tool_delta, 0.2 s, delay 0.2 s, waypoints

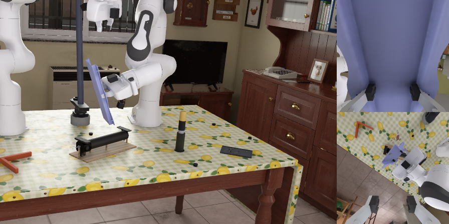R -236 150 1671, -2 100 9, 39 -7 92, 47. L -244 423 1730, -84 35 -41, 46 9 -88, 58. Camera 699, 2 27 96, 100 -9 0

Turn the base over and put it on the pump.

R443480487494503448512 L542495498493541490522
